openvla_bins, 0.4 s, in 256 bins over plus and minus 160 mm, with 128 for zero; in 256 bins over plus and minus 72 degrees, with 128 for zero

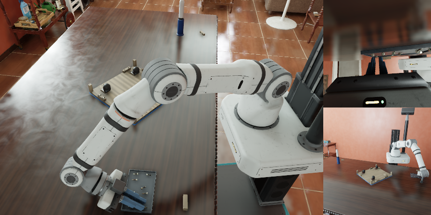R -64 299 784, 84 50 20, 23 -66 71, 10. Base. Camera 776, 0 -73 -68

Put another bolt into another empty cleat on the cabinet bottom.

129 127 129 128 128 128 23 128 128 128
